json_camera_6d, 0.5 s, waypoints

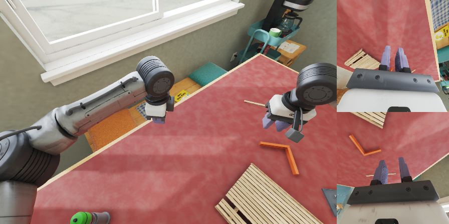R 340 38 473, 0 59 81, -97 -21 15, 30. L -30 17 489, 1 59 80, 12 -80 59, 16. Base. Head -20 54. Camera 680, 0 -59 -81
{"right": {"position": [0.340, 0.038, 0.473], "rotation": [-0.253, 0.782, -0.569, -0.967, -0.206, 0.147], "gripper": 0.030}, "left": {"position": [-0.030, 0.017, 0.489], "rotation": [-0.993, -0.086, 0.081, 0.118, -0.800, 0.588], "gripper": 0.016}, "base": [0.000, 0.000, 0.000], "head": [-0.351, 0.943]}

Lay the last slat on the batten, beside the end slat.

{"right": {"position": [0.340, 0.040, 0.473], "rotation": [-0.252, 0.783, -0.568, -0.968, -0.206, 0.145], "gripper": 0.030}, "left": {"position": [-0.030, 0.019, 0.489], "rotation": [-0.993, -0.087, 0.080, 0.118, -0.799, 0.589], "gripper": 0.016}, "base": [0.071, 0.022, 0.226], "head": [-0.352, 0.943]}
